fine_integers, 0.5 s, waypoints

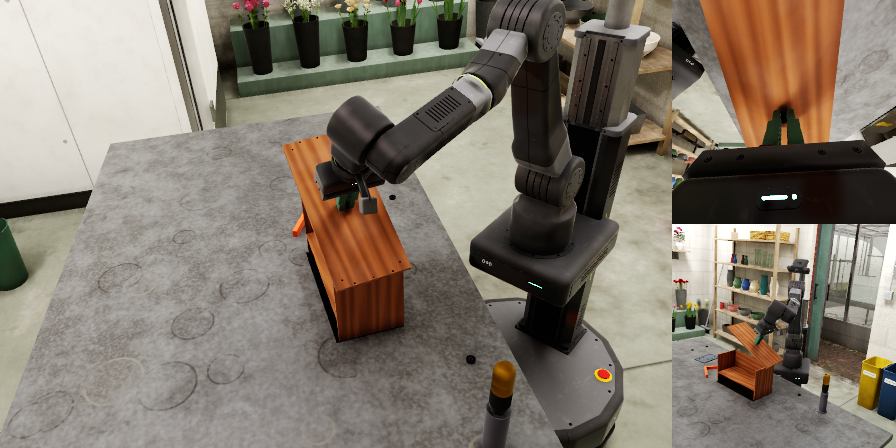R 561 -155 306, -23 -42 -87, 89 -45 -2, 7. Base. Camera 1143 447 867, -55 -60 -59, -69 72 -8
56053,-15499,30589,24011,14874,-6365,730,0,0,0

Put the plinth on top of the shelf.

50441,-21657,25804,26458,15158,-2210,34,-1,0,1
